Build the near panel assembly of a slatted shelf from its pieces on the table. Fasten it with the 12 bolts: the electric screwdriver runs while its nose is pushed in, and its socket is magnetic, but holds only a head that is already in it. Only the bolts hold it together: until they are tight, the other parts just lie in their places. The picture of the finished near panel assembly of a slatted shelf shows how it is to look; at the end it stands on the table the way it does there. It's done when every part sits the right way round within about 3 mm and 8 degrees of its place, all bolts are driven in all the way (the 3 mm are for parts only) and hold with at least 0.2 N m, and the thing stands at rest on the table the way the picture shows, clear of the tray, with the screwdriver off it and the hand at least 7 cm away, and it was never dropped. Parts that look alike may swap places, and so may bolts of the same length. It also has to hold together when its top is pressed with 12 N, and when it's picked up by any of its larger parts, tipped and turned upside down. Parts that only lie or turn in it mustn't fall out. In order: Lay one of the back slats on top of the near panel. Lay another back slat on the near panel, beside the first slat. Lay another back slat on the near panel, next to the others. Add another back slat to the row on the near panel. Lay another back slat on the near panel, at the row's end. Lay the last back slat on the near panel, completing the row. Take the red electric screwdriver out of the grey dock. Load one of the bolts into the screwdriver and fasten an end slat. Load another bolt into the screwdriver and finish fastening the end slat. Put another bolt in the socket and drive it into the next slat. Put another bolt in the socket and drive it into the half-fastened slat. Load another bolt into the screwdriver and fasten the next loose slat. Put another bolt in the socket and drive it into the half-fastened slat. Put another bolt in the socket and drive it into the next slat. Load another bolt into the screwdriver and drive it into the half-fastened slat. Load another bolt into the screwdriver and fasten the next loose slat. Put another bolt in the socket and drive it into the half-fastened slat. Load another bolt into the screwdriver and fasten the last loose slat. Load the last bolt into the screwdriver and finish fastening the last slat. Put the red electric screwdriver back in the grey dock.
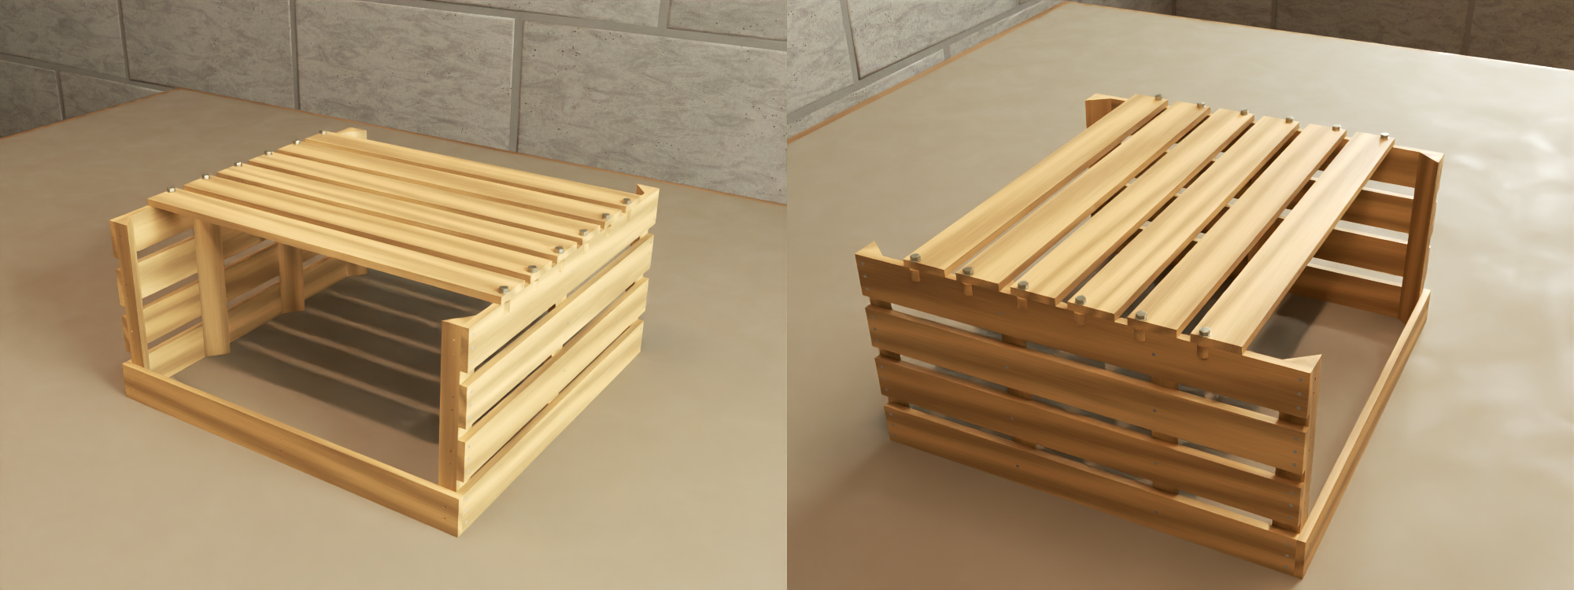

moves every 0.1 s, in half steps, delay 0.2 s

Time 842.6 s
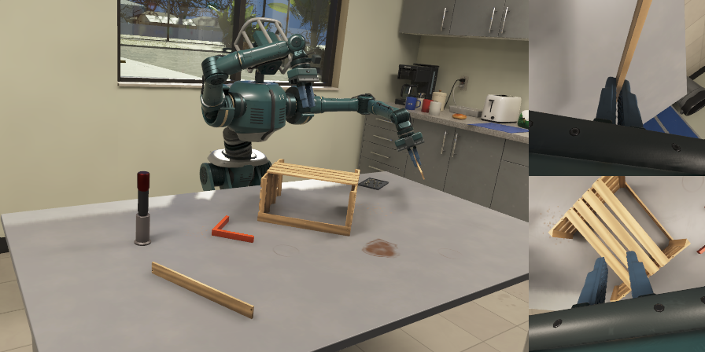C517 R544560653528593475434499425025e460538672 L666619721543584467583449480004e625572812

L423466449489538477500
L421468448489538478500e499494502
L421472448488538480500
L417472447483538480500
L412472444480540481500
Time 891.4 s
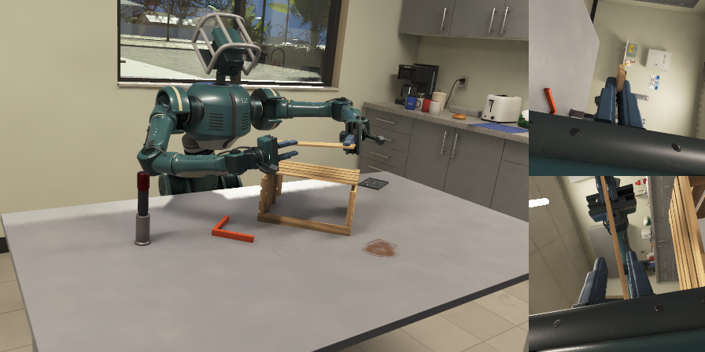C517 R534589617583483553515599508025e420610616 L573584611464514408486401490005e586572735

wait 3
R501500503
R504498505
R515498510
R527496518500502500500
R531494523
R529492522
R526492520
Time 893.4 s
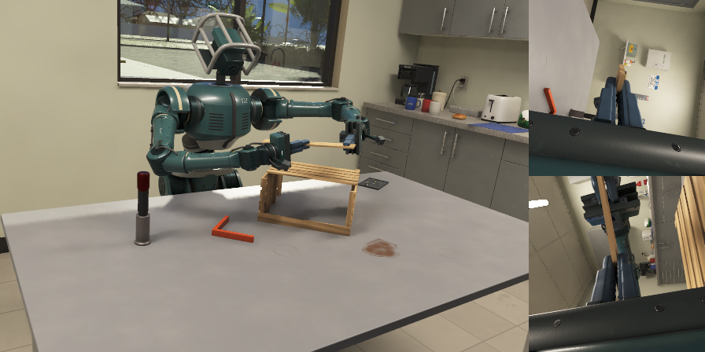C517 R544587624583483553515599508005e427609617 L573584611464514408486401490005e586572735

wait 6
L500500500500500500521
hold
hold
hold
hold
hold
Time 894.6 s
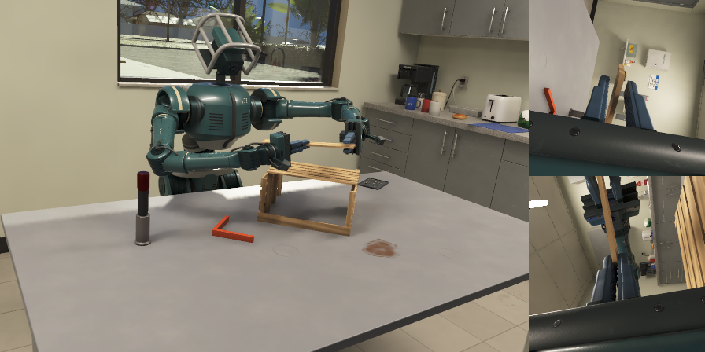C517 R544587624583483553515599508005e427609617 L573584611464514408486401490026e586572735

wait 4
L503500504
L507498517
L513494531
L520492544
L519494546
L513496536
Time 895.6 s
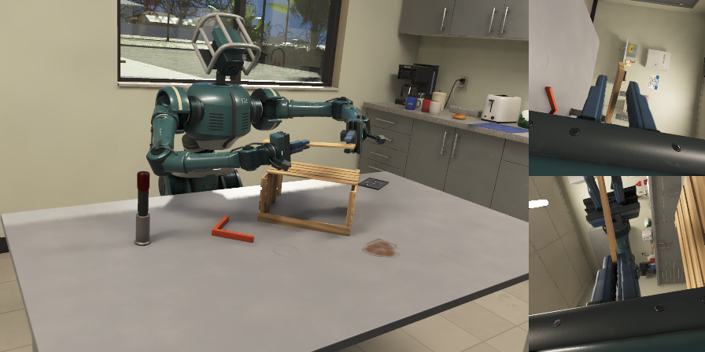C517 R544587624583483553515599508005e427609617 L575583615464514408486401490026e587571741

L508498520
hold
L502500501
hold
hold
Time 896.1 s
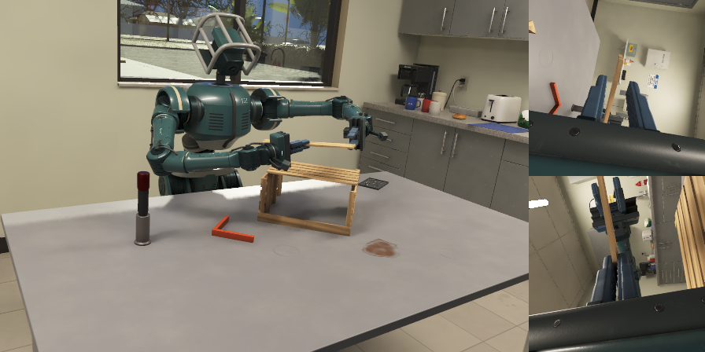C517 R544587624583483553515599508005e427609617 L578582622464514408486401490026e587571746

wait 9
R500502500 L499500502501500498500
R501504498499498502500 L497500501502502496500
R502514492498496504500 L495502504503506490500
R505528482495494506500 L491502509505512482500
R506546474493490510500 L487502516509518473500
R506562470491488513500 L482504522511526461500
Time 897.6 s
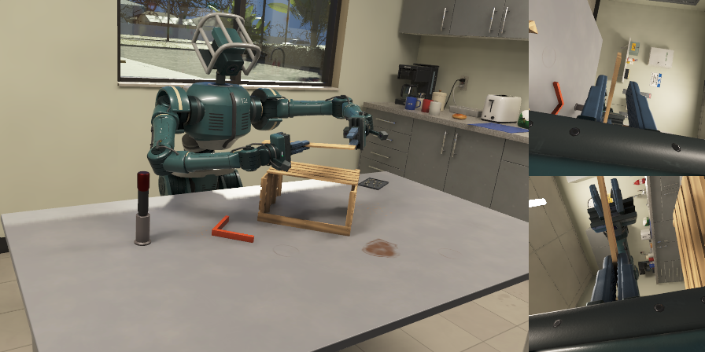C517 R544589623583485554513599507005e429608617 L577583623462518409481402489026e587569746

R506572474490488515500 L479506528510532454500
R505572489492490512500 L477506531509532451500
R509564505494492508500 L479504532508532450500
R509554513495496504500 L477502531503532450500e491466500
R508540515 L477502531500532451500
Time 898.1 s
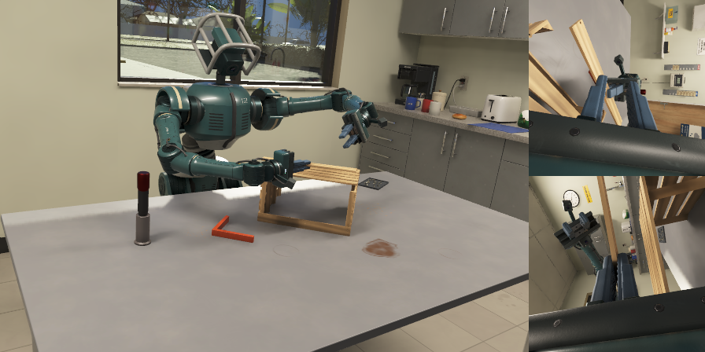C517 R546606618577498563502600500005e438608619 L572584629453542423442419491026e585561745

R506528514 L477502533498532452500
R503518511 L478502534494532450500
R502510505 L478500534490534450500
R500504500 L480500530487534451500
L483500525484532452500
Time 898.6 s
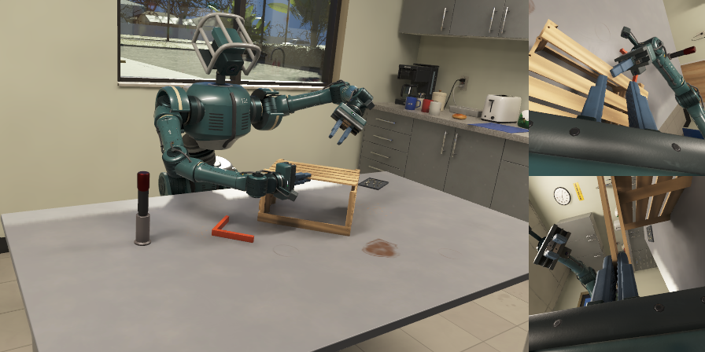C517 R547615621577500564501600499005e439611620 L567584638457563435412454514026e583554748

L487498520484530456500
L490496515486524466500e496492516
L493498510490518475500
L496500507492512485500
L498500504495506493500
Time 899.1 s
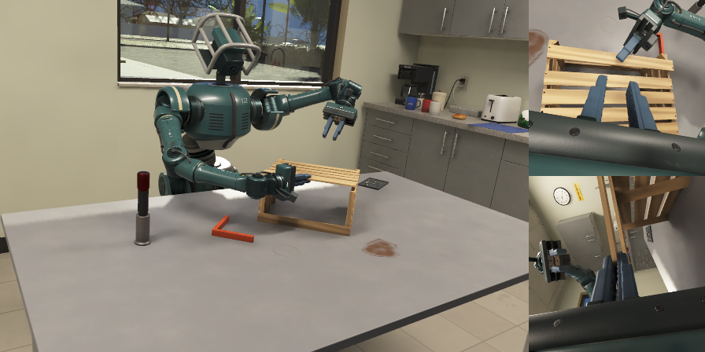C517 R547615621577500564501600499005e439611620 L563584644466570437410494542026e583553753

hold
hold
hold
hold
hold
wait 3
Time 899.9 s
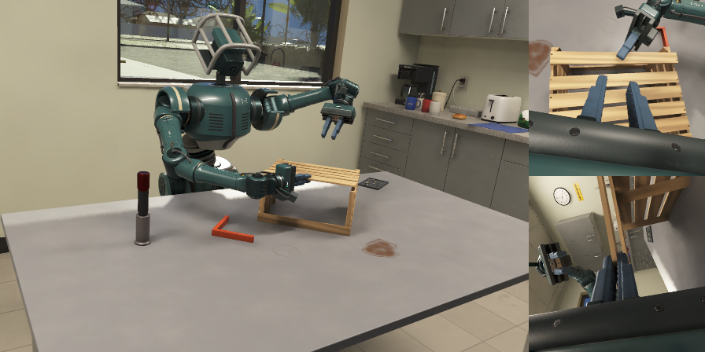C517 R547615621577500564501600499005e439611620 L563584644467569436411499546026e583553754

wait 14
R501500503
R504502506500498500500
R505504512
R506504514500498500500
R506504514500498500500
R505504512500498500500
R504502506
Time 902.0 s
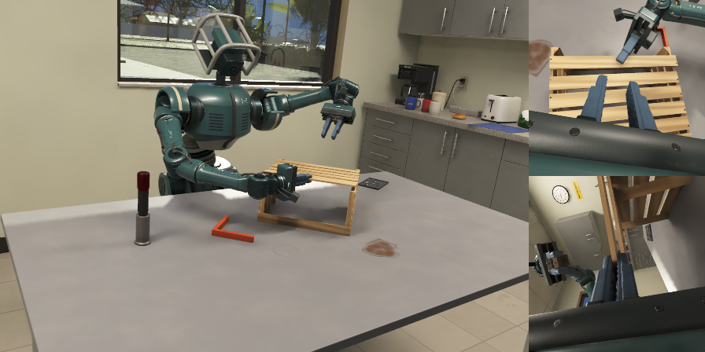C517 R549616624576500565501600499005e440611621 L563584644467569436411499546026e583553754

hold
R500500500
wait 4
R500502500
R501506498
R501506498
R500504500
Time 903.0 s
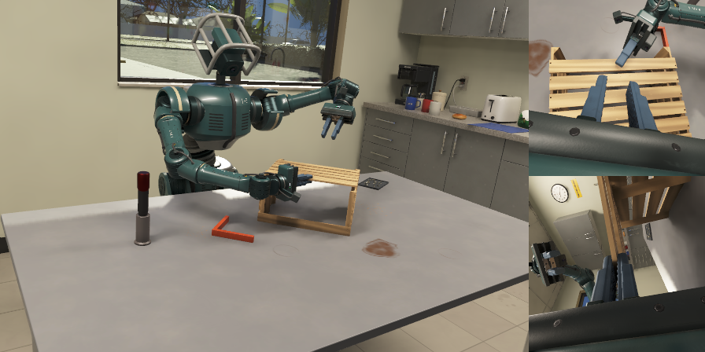C517 R549617624575500566501600499005e441612621 L563584644467569436411499546026e583553754

R499504502
hold
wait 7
R499500497
hold
hold
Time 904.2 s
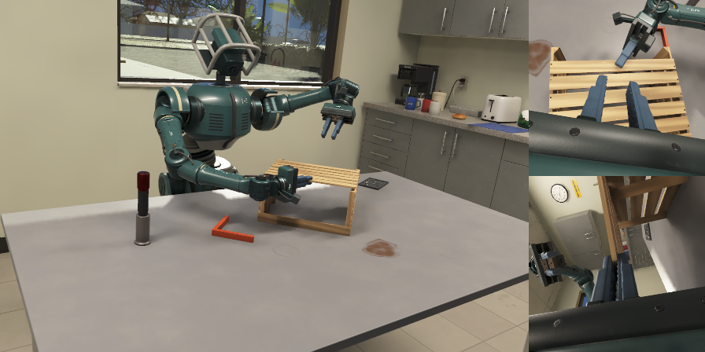C517 R549618625575500566501600499005e441612621 L563584644467569436411499546026e583553754

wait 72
R500500500500500500517
hold
hold
hold
hold
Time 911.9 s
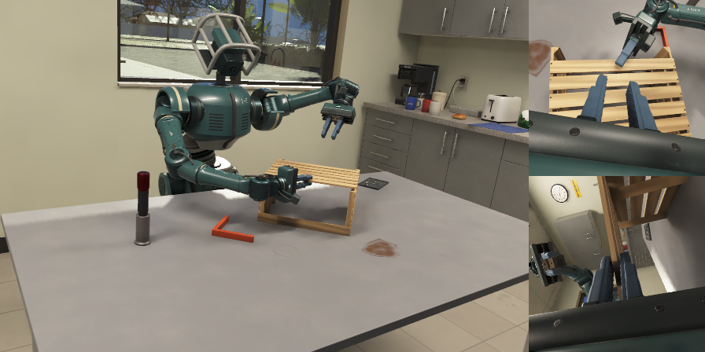C517 R549618624575500566501600499020e441612621 L563584644467569436411499546026e583553754

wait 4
R498498499
R498498495
R497498483
R493498470
R487496455
R478494451497500496540
